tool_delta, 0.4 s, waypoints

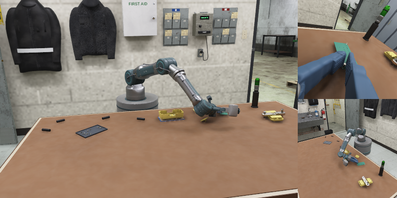R 448 517 1468, 62 31 72, 77 -13 -62, 6. Base. Camera 550, -1 28 96, 100 2 0

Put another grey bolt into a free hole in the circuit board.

R499500503500500500495
